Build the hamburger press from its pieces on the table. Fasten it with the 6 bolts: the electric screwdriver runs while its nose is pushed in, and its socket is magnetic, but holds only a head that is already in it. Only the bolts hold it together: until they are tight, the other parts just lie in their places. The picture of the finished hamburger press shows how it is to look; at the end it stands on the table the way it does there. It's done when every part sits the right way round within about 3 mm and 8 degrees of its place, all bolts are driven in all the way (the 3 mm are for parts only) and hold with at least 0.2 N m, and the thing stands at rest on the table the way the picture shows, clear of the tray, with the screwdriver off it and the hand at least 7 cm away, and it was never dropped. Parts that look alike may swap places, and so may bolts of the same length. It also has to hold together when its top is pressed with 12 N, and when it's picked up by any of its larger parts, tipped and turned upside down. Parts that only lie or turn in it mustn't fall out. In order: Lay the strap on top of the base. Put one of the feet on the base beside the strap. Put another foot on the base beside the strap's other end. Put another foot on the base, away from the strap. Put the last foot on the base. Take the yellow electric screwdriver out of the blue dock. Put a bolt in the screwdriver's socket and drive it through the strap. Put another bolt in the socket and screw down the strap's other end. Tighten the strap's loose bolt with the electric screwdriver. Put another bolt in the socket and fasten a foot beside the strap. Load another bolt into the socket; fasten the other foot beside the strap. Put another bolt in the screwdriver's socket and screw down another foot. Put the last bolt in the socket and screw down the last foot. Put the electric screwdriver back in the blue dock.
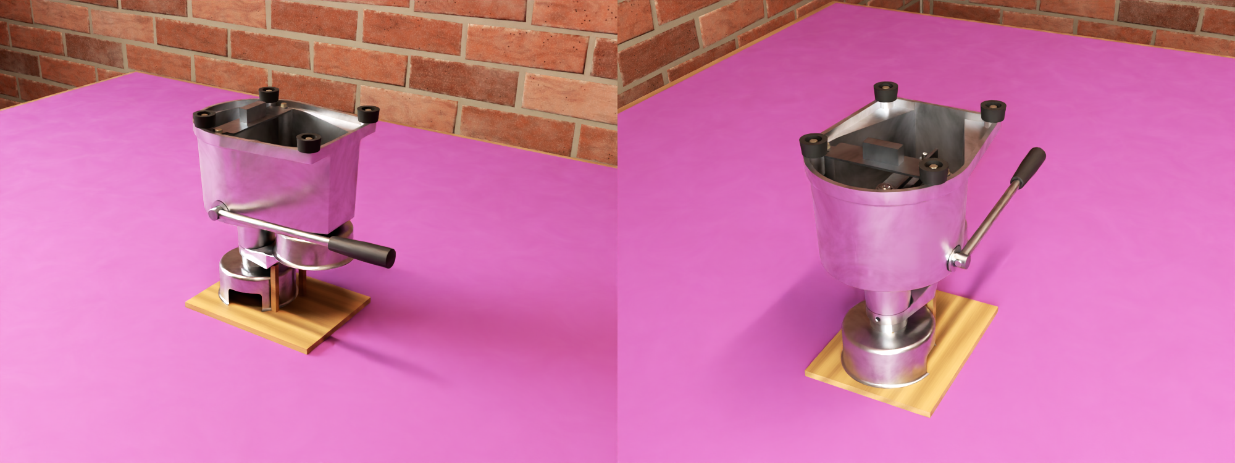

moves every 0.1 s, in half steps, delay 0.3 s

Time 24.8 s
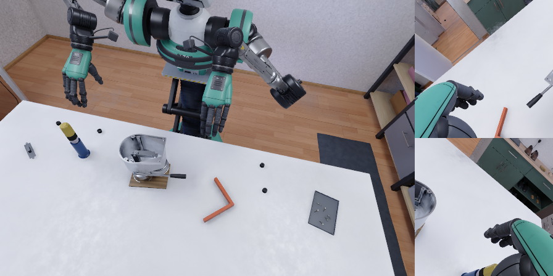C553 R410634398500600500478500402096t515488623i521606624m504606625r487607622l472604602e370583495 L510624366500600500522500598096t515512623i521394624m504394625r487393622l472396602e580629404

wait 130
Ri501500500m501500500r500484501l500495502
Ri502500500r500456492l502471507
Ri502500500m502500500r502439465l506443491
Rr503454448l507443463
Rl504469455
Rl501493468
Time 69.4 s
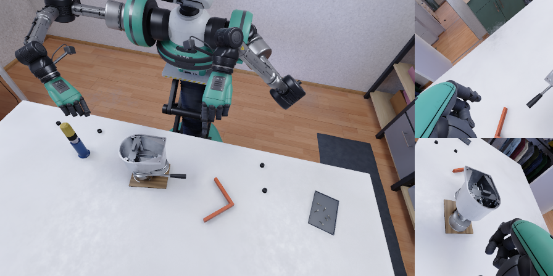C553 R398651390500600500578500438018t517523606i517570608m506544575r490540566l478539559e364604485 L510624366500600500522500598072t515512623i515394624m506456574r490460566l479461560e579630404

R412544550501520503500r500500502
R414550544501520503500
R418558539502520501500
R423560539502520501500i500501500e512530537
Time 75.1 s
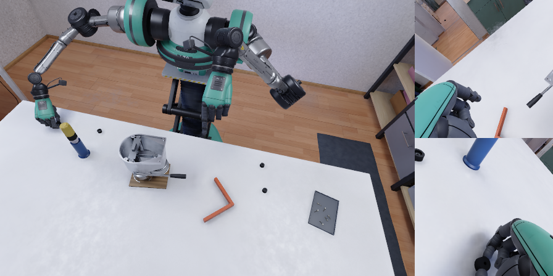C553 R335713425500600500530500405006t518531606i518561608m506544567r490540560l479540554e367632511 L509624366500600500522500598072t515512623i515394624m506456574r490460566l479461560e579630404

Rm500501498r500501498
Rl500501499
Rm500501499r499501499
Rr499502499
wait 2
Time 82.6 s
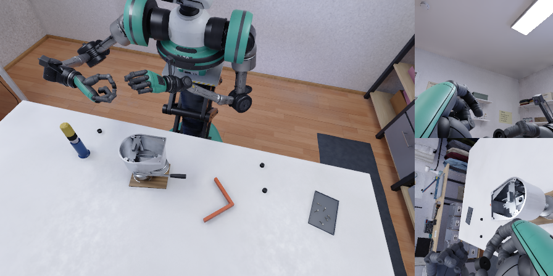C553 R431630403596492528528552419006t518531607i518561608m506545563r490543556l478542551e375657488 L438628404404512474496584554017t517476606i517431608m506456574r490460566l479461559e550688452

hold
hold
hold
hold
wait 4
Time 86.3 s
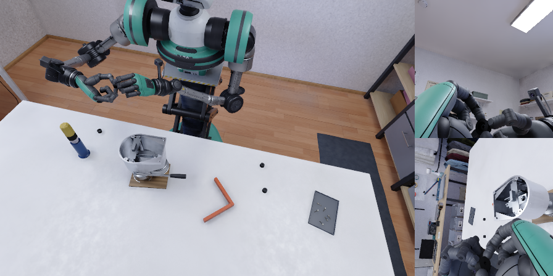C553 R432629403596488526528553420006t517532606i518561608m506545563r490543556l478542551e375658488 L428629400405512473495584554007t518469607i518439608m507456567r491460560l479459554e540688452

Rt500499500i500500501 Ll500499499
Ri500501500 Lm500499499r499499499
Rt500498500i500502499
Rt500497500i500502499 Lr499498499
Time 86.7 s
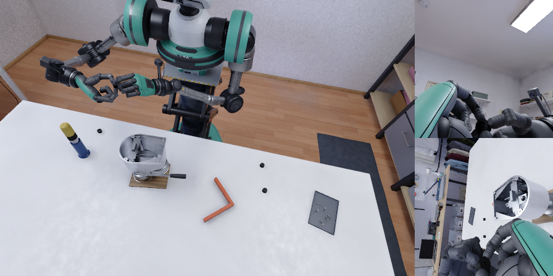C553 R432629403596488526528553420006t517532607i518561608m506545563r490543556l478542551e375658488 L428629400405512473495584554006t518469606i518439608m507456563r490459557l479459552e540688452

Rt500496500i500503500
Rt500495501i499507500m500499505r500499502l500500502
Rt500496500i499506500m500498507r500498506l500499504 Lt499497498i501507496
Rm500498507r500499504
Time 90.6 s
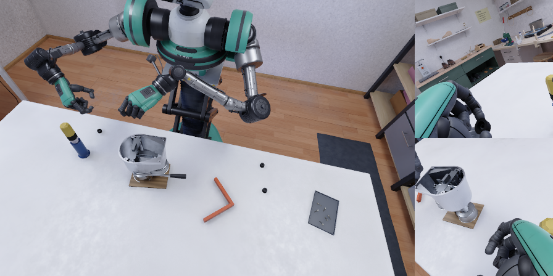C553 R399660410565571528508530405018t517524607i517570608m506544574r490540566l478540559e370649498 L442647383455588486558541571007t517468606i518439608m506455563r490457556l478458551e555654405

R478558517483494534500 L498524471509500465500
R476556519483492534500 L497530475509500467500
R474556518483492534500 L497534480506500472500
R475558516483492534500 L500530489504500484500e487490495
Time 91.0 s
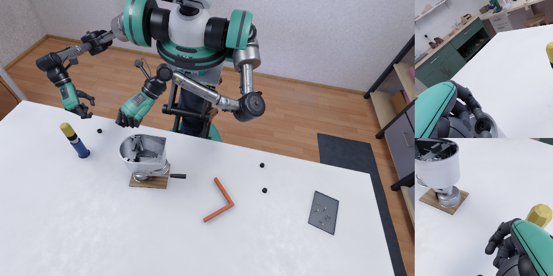C553 R393674413545587521507519402018t517524607i517570608m506544574r490540566l478540559e374653505 L443652377480598494566518573007t517468606i518439608m506455563r490457556l478458551e548647399

R475558514483494532500 L503522497t499497498
R475560514483494532500
R475562514483494532500 L502502501
R482564512488494525500
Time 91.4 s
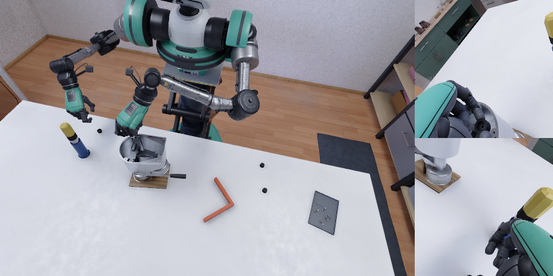C553 R388685416525596512509510401018t517524607i517570608m506544574r490540566l478540559e380658514 L443658374496600498568504573007t517468606i518439608m506455563r490457556l478458551e541643398

R488560508492496516500
R494548504
R499530502
L500500500
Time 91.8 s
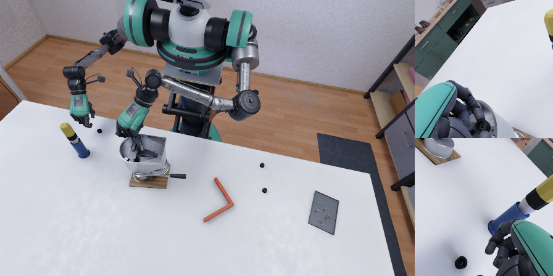C553 R382699418502600502513501401018t517524607i517570608m506544574r490540566l478540559e388662523 L443660374496600498568504574006t517468606i518439608m506455563r490457556l478458551e542643398

hold
hold
R500500500
hold
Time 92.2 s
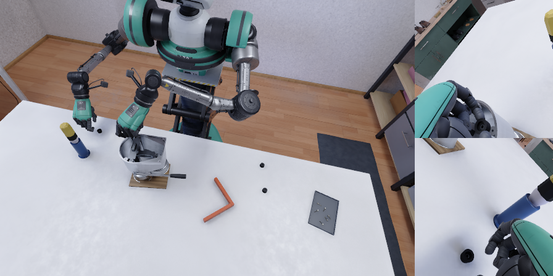C553 R381705419500600500513500401018t517524607i517570608m506544574r490540566l478540559e390663524 L443660374496600498568504574006t517468606i518439608m506455563r490457556l478458551e542643398

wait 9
L500500500
L500504500
L501508498
L501510498
L501510498
L500510500
L499510502
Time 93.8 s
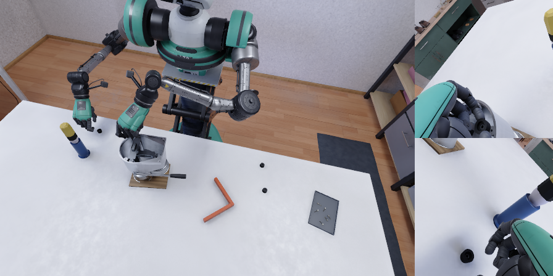C553 R381705419500600500513500401018t517524607i517570608m506544574r490540566l478540559e390663524 L443661374496600498568504574006t517468606i518439608m506455563r490457556l478458551e542643398

L499508502
L500508500
L500508500
L500506500
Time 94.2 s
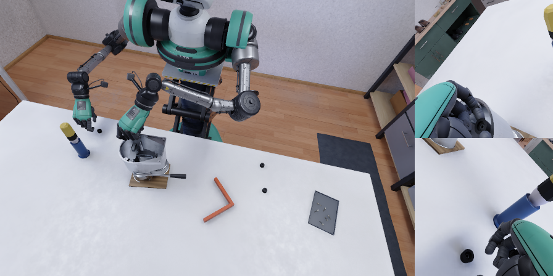C553 R381705419500600500513500401018t517524607i517570608m506544574r490540566l478540559e390663524 L443663374496600498568504574006t517468606i518439608m506455563r490457556l478458551e542644398

L500506500
hold
L500500500
hold
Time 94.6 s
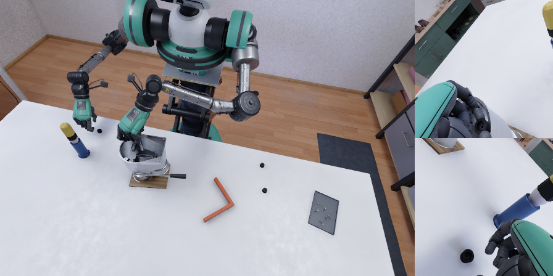C553 R381705419500600500513500401018t517524607i517570608m506544574r490540566l478540559e390663524 L443665374496600498568504574006t517468606i518439608m506455563r490457556l478458551e543645399

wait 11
Lt500499499i501504498
Lt500500499i500501500
Lt500501500i500499500
Lt500502500i500499500
Lt500503500i500498499
Lt500503501i500497500
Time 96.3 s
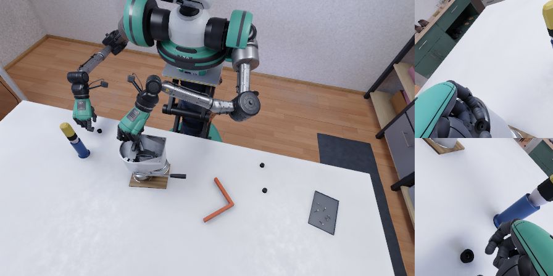C553 R381705419500600500513500401018t517524607i517570608m506544574r490540566l478540559e390663524 L443665374496600498568504574007t517469606i518439608m506455563r490457556l478458551e543645399

Lt500507502i499493500m500501504r500500503l500502502
Lt500507501m500502507r501503504l500501503
Lt499507501m500502507r501502507l500502506
Lt500505500i500499500m500500506r500502506l501501505
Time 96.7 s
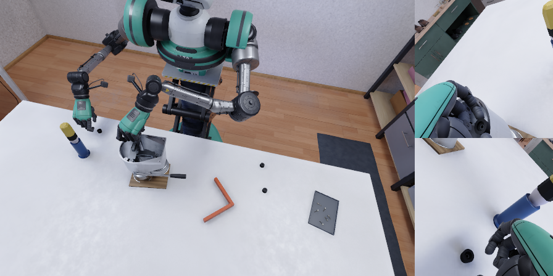C553 R381705419500600500513500401018t517524607i517570608m506544574r490540566l478540559e390663524 L443665374496600498568504574011t517471606i518436607m506455563r489457556l478458551e543645399

Lt500503500m500499505r500500505l501501504
Ll500500502
Lr500500502l500500502
Lt500499500
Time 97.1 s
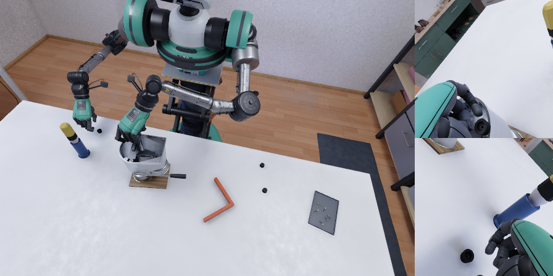C553 R381705419500600500513500401018t517524607i517570608m506544574r490540566l478540559e390663524 L443665374496600498568504574020t516478606i517430608m507457571r490460563l479461557e542645399

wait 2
Lt500499501
hold
Lt500499501
L500500500
hold
Lt501499500
hold
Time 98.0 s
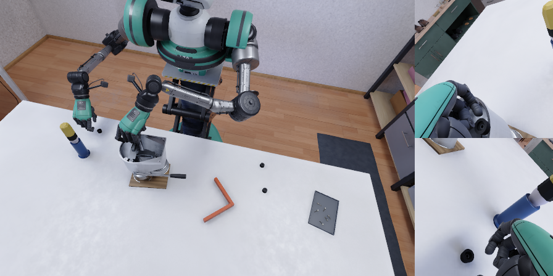C553 R381705419500600500513500401018t517524607i517570608m506544574r490540566l478540559e390663524 L443665374496600498568504574019t517477606i517430608m506456574r490460566l479461560e543645399

hold
Lt500499500
hold
hold
hold
hold
hold
hold
hold
hold
Lt500500501
hold
Lt500501500
hold
hold
hold
hold
hold
hold
hold
Lt499501501
hold
hold
hold
hold
hold
hold
Lt500501500
hold
hold
hold
hold
Lt501500501
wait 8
Lt500501500
hold
hold
hold
Lt501500500
hold
hold
hold
hold
R503502499
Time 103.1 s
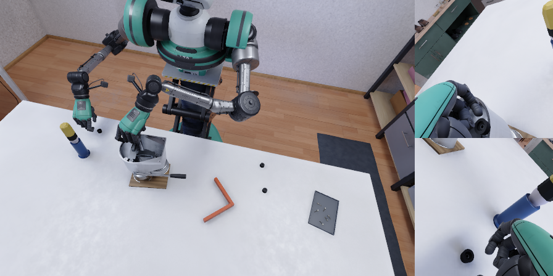C553 R381705419500600500513500401018t517524607i517570608m506544574r490540566l478540559e390663524 L443665374496600498568504574019t517477606i517430608m506456574r490460566l479461560e543645399

R508506497 Lt499500500
R514514492
R523522490
R521526489
R516526491 Lt500500501
R506524496
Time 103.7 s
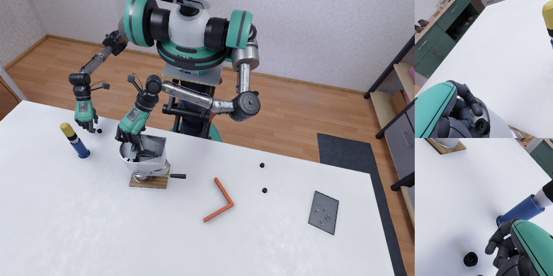C553 R383707418500600500513500401018t517524607i517570608m506544574r490540566l478540559e390664524 L443665374496600498568504574018t517476606i517430608m506456574r490460566l479461560e543645399

R503518499
R500510500
hold
hold
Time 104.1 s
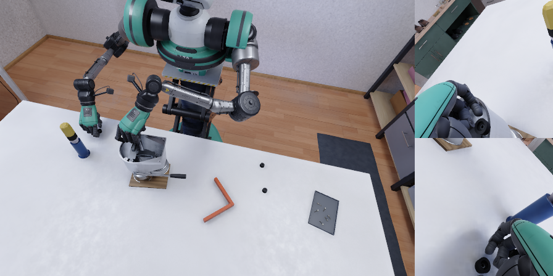C553 R386712416500600500513500401018t517524607i517570608m506544574r490540566l478540559e391666523 L443665374496600498568504574018t517476607i517430608m506456574r490460566l479461560e543645399

Rt500503500i500497500
Rt500505500i500495500
Ri501495500
Rt500503500i501495500 Lt501501500
Ri501495500
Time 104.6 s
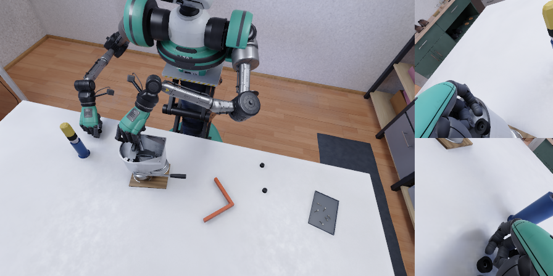C553 R386713416500600500513500401017t517524607i517569608m506544574r490540566l478540559e392666523 L443665374496600498568504574018t517476607i517430608m506456574r490460566l479461560e543645399

Rt500502500i500495500
Rt500503500i500497500
Rt500500499i500498499
Rt500502498i501496497m500500498r500500498l501500499
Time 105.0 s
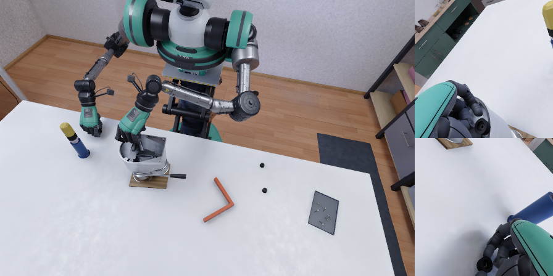C553 R386713416500600500513500401010t517529607i518564608m506544574r490540566l478540559e392666523 L443665374496600498568504574018t517476606i517430608m506456574r490460566l479461560e543645399

Rt500505497i501494496m500500497r500500497l501500497
Rt501505498i501495497m500500497
Rt501505498i501493498m500500497r500500497l500500498
Rm500500497r500500497l500500498
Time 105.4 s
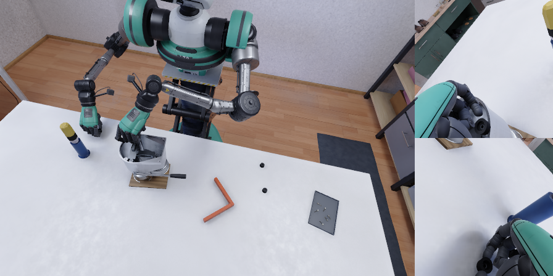C553 R386713416500600500513500401008t517529606i518561608m506544573r490540565l479540559e392666523 L443665374496600498568504574019t517477606i517430608m506456574r490460566l479461560e543645399

Rm500500497l500500498
Rm500500497r500501497l500501498
Rm500500497l500501498
Rm500500497r500501497l500501498 Lt499500500
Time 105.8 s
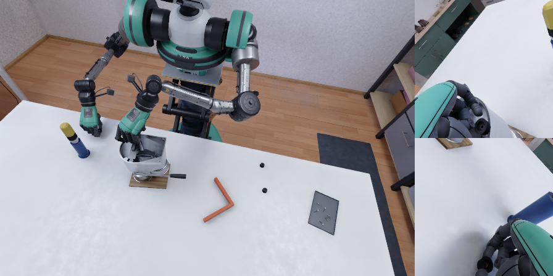C553 R386713416500600500513500401006t518531606i518561608m506544569r490540561l479540556e392666523 L443665374496600498568504574019t517477606i517430608m506456574r490460566l479461560e543645399

Rt499504498m500500497l500501498
Rm500501498r500501498l500501498
Ri501493496m500501498
Rr500501499
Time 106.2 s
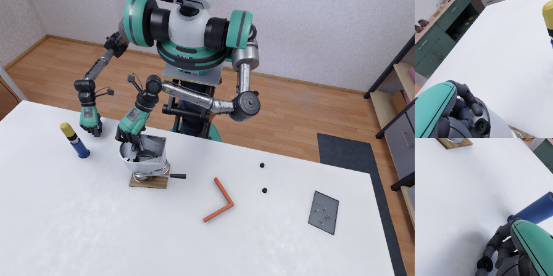C553 R386713416500600500513500401006t518532606i518561608m506544565r490541558l479541553e392666523 L443665374496600498568504574019t517476606i517430608m506456574r490460566l479461560e543645399

Rr500501499
hold
Lt501500500
hold
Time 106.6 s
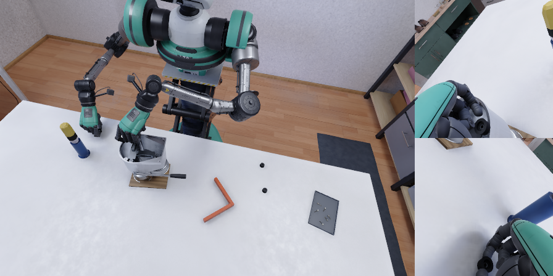C553 R386713416500600500513500401006t518532606i518561608m506545563r490542556l478542551e392666523 L443665374496600498568504574018t516476606i517430608m506456574r490460566l479461560e543645399

hold
Lt500501501
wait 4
R500496500 L500498500
R500488500 L500490500
R501474498 L506476500
R501454496 L519458501t500499500
R505434491 L540454502
R512416485 L571468504
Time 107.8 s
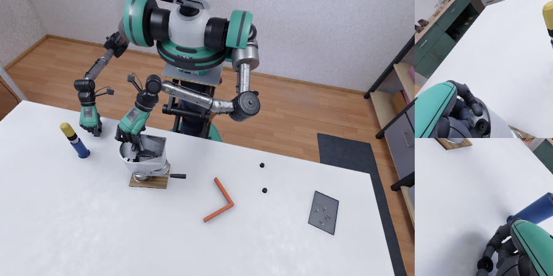C553 R386713416500600500513500401006t518532606i518561608m506545563r490543556l478542551e391666523 L443665374496600498568504574019t517477607i517430608m506456574r490460566l479461560e542645398

R521404478 L597488505501500498500
R523400474 L608496503
R525400473i502492496 L610500499
R526400471 L608510499e606498537
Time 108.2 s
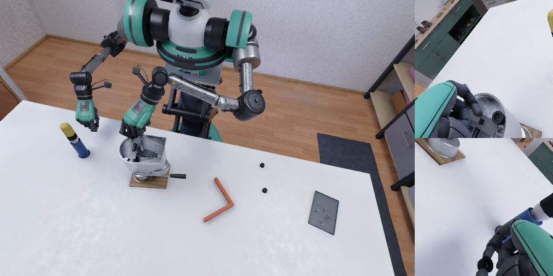C553 R387700414500600500513500401006t517532606i518561608m506545563r490543556l478542551e388664521 L451656374496600497568505573018t517476607i517430608m506456574r490460566l479461560e549643398

R527402468498500499500 L607522501
R530406462 L607530501503500497500
R533412459 L603534501
R537426454 L590534500
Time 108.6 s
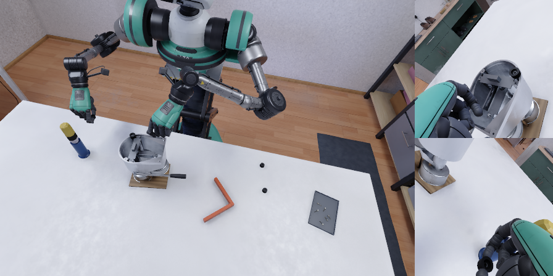C553 R391681409500600500513500401006t517532606i518561608m506545563r490543556l478542551e379659511 L471656374496600497568505574018t517476607i517430608m506456574r490460566l479461560e570644403

R538438450e461430434 L579532500
R542452446e485470421 L580532499
R549460440497500497500 L586534499
R558468432 L592536501
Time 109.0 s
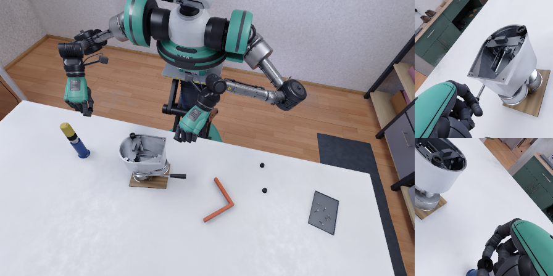C553 R398662401500600499513499401006t517532606i519561608m506545563r490543556l478542551e369647497 L492662375497600498568503574018t517476607i517430608m506456574r490460566l479461560e590642416

R565478426 L598538501501500498500
R571488422496500500500 L600538502
R573498421 L603540501503500499500
R571504422 L601540500
